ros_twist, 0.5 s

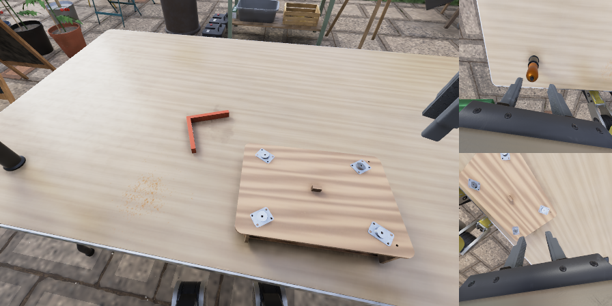R 330 -290 244, 0 0 -100, 86 -52 0, 40. L 422 556 234, 0 0 -100, -35 -94 0, 52. Base. Head 0 52. Camera 115 0 445, 62 0 -79, 0 -100 0

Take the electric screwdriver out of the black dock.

right_twist: {linear: {x: 0.000, y: 0.000, z: 0.000}, angular: {x: 0.00, y: 0.00, z: 0.00}}
right_gripper: {position: 0.040}
left_twist: {linear: {x: 0.011, y: 0.013, z: -0.075}, angular: {x: 0.00, y: -0.01, z: 0.00}}
left_gripper: {position: 0.047}
cmd_vel: {linear: {x: 0.000, y: 0.000}, angular: {z: 0.000}}
head: {pan: 0.00, tilt: 0.00}
